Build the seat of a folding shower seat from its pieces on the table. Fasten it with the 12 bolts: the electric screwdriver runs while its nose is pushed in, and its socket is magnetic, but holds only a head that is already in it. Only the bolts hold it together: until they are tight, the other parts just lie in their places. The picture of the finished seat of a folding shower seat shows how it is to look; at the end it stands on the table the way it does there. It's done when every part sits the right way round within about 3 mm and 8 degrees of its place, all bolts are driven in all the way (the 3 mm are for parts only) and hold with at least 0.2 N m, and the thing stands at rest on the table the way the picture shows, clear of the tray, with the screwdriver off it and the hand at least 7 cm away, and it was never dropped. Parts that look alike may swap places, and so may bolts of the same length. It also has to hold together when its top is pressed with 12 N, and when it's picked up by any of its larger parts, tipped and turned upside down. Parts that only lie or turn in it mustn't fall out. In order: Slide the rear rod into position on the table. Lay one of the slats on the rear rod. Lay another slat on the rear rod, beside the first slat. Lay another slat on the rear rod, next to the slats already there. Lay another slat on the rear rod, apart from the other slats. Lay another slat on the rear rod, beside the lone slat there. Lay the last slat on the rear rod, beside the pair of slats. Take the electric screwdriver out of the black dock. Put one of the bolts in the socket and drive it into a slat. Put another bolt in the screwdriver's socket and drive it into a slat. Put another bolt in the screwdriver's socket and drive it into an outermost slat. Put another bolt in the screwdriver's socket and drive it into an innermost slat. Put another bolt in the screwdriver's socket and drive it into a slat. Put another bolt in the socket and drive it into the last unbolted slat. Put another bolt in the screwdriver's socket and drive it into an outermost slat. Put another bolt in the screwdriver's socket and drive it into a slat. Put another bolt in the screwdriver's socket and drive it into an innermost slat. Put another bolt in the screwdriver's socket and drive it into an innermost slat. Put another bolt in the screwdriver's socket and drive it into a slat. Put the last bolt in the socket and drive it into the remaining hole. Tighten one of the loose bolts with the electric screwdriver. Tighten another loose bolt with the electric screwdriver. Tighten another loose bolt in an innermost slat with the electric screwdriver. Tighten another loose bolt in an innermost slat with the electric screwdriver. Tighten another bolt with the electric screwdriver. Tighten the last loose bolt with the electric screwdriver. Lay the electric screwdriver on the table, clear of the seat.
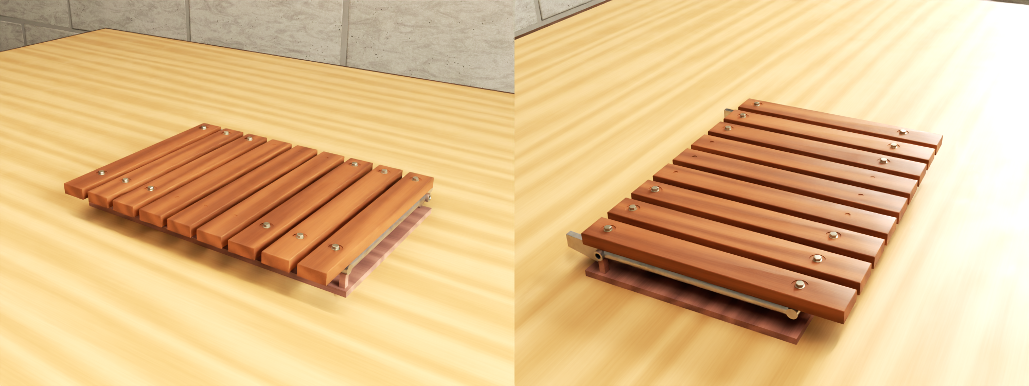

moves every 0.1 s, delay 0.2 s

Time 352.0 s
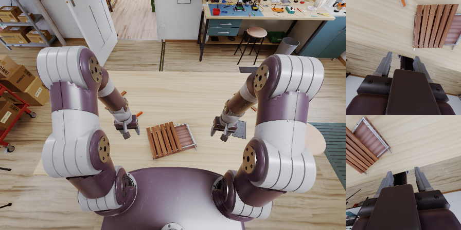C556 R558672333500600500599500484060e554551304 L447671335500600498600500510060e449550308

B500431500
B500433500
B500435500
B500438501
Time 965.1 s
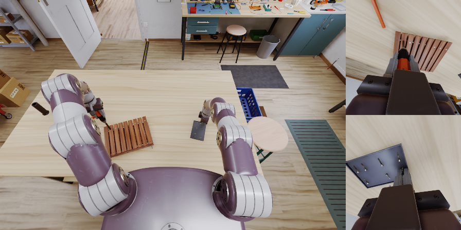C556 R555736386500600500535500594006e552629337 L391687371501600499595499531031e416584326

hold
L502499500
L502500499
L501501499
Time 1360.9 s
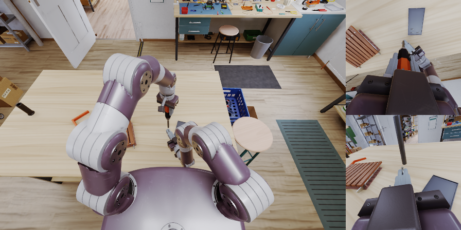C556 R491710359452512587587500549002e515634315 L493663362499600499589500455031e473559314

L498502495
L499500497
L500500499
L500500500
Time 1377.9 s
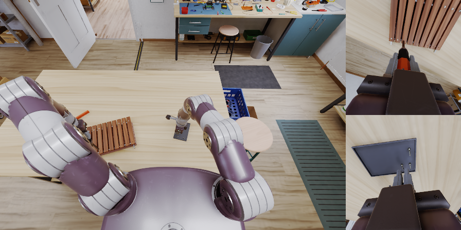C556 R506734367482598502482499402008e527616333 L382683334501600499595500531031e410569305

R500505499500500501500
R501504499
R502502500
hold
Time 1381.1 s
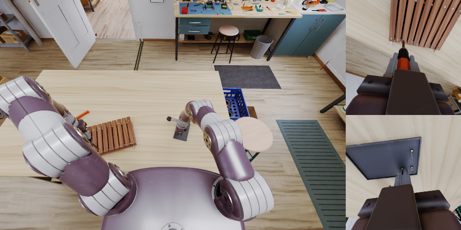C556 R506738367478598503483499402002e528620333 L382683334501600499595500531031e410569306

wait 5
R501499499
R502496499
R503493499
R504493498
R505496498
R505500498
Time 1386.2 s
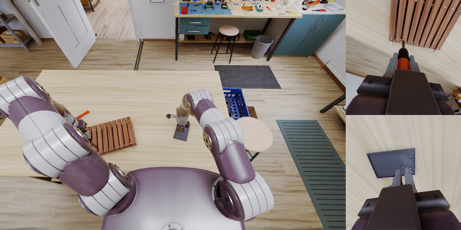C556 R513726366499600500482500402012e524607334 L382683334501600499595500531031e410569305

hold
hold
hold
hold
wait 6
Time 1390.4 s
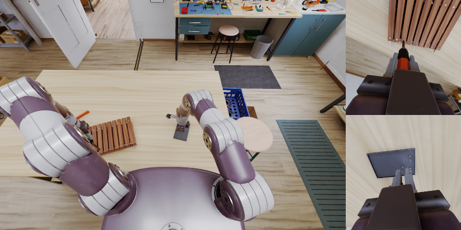C556 R513726366499600500482500402012e524607334 L383686334501600499595500531031e410570306

L501500498
L501500499
L501500499
L501500499
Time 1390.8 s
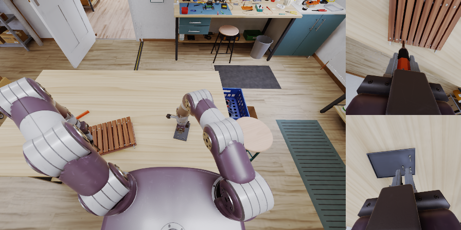C556 R513726366499600500482500402012e524607334 L383687333501600499595500531031e409571306

L501500499
L501500499
L501500499
L501498499
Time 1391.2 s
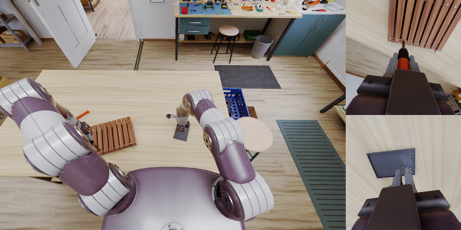C556 R513726366499600500482500402012e524607334 L383688333501600499595500531031e409572307

hold
hold
hold
hold
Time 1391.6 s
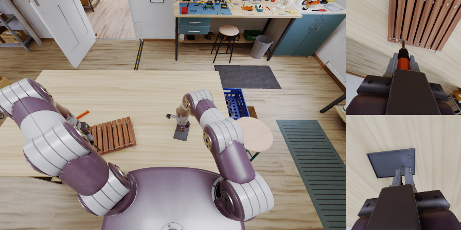C556 R513726366499600500482500402012e524607334 L383688333501600499595500531031e409572307

hold
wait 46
R501499499500500500497
R498503500
R495509500 L500498500
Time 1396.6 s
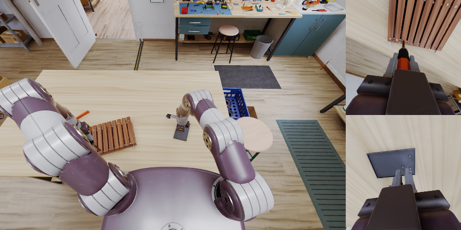C556 R513726366499600500482499402011e524607334 L383688333501600498595500531031e409572307

R492515501
R490520502 L500498498501500500500
R492519501 L501498497
R495513501501501501500 L502498497
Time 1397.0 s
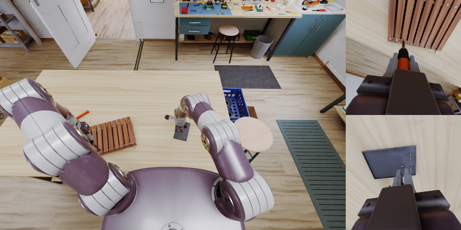C556 R510733367500600499482499402009e522615334 L382688333501600499595499531031e409572306

R498509500 L503498498
R501507499 L503498499
R501504499
R501503499500500500500 L502498500
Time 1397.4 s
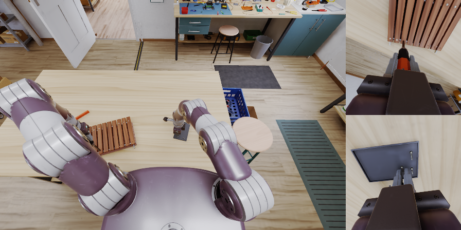C556 R508738367499600500482499402009e521620333 L383688333500600499595500531031e409571306

L501498501
R501501499
hold
L500498500
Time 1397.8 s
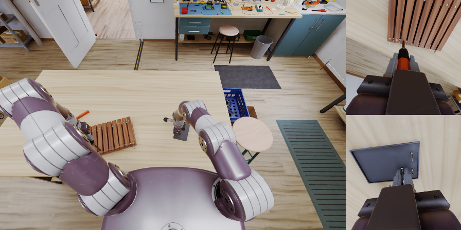C556 R508738367499600500481499402008e521621334 L383688334501600499595500531031e409572307

L500498499
L500498498
hold
L502499499
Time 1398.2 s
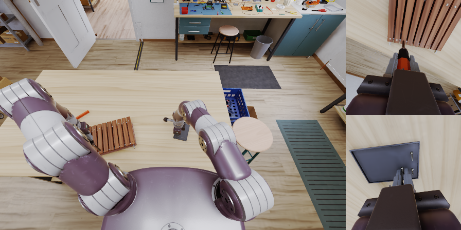C556 R508738367499600500481499402008e521621334 L383688334501600499595499531031e409572307

hold
L502500500
hold
L502502500
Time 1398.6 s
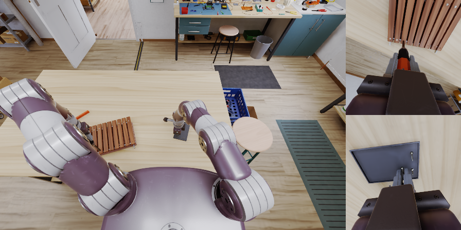C556 R508738368499600500482500402008e521621334 L383688334501600499595500531031e409572307

hold
hold
L501501499
hold
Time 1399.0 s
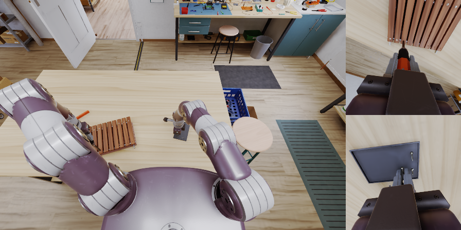C556 R508738368499600500482500402008e521622334 L383688334500600499595500531031e409572307

hold
L501502499
hold
hold
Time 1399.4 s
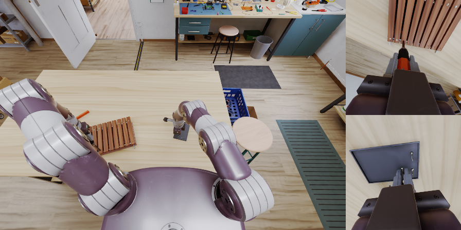C556 R508738368499600500482500402008e521622334 L383688334501600499595500531031e409572307

hold
hold
hold
L501502499
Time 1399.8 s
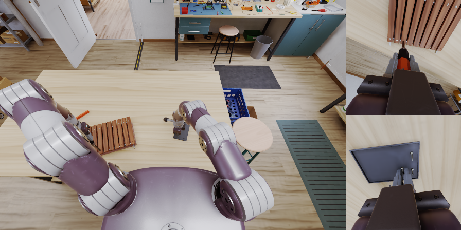C556 R508738368499600500482500402008e521622334 L383688334501600499595500531031e409572307

hold
L502501499
hold
hold
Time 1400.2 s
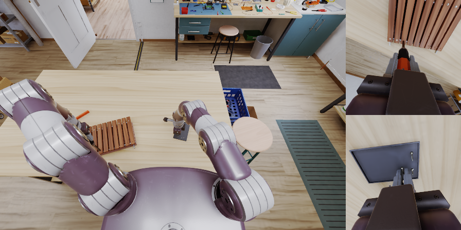C556 R508738368499600500482500402008e521622334 L383688334501600499595500531031e409572307

hold
hold
hold
hold
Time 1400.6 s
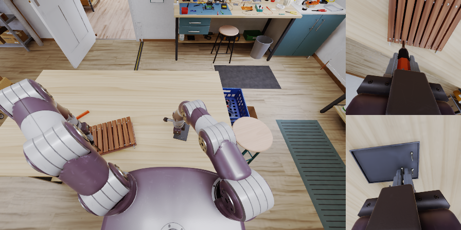C556 R508738368499600500482500402008e521621334 L383688334500600499595500531031e409572307

hold
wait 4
R501501499500500500492 L501501500
L501502500
hold
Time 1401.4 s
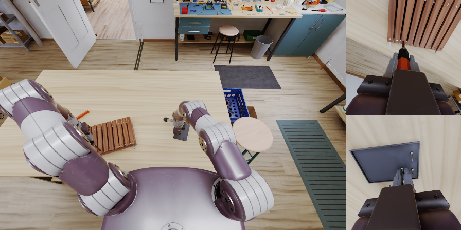C556 R508738368499600500482500402008e521621334 L383688334501600499595500531031e409572307

hold
hold
hold
L501502499
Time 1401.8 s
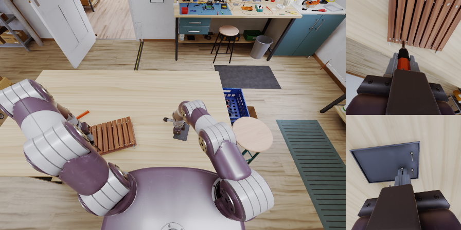C556 R508738368499600500482500402002e521622334 L383689334501600499595500531031e408573308

hold
R501500499 L502502499
R501499499
R501494499
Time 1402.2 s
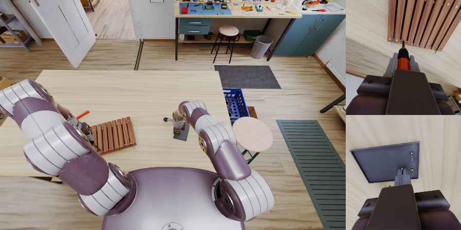C556 R508738368499600500482500402002e521621334 L383689334501600499595500531031e408573307

R501487499
R501481499 L502502499
R501477499
R502477499 L501502499
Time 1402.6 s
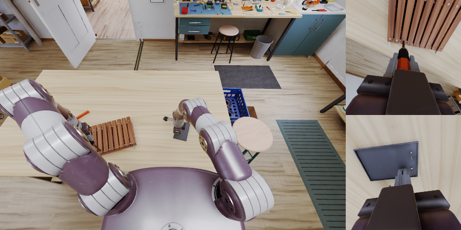C556 R508734367499600500482500402002e521616334 L383689334500600499595500531031e408573307

R502482499 L501502499
R501489499
L502502499
hold
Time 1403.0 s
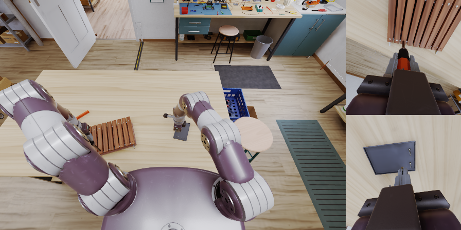C556 R508726367499600500481500402002e521608334 L383689334500600499595500531031e408573307

L501503499
hold
hold
hold
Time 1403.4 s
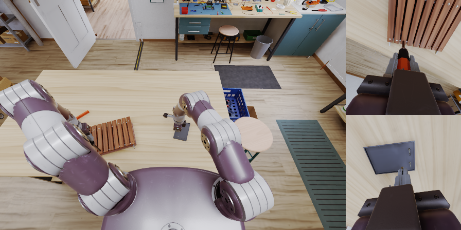C556 R508726367499600500482499402002e521608334 L382690334501600499595500531031e408573308

hold
hold
hold
hold
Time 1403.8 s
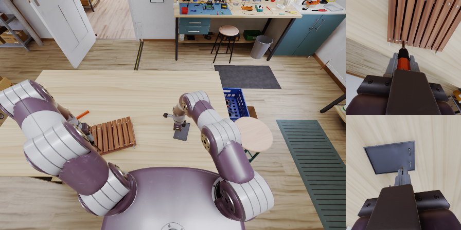C556 R508726367499600500482499402002e521608334 L382690334501600499595500531031e408573308

L501502499
hold
hold
hold
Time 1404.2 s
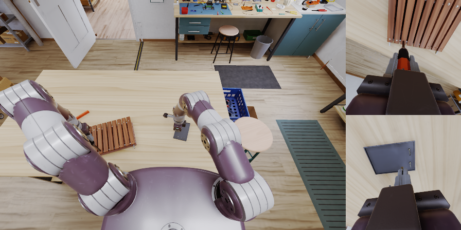C556 R508726367499600500482499402002e521608334 L382690334501600499595500531031e408573307

hold
hold
hold
hold
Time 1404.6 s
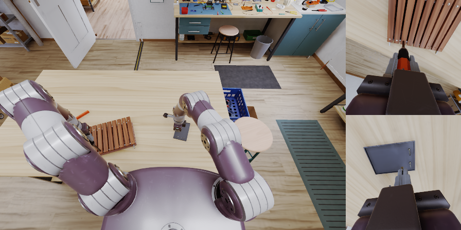C556 R508726367499600500482499402002e521608334 L382690334501600499595500531031e408573307

hold
hold
hold
hold
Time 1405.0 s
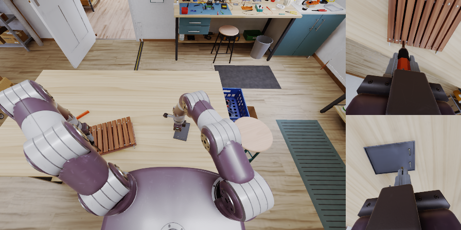C556 R508726367499600500482499402002e521608334 L382690334501600499595500531031e408573308

hold
hold
hold
hold
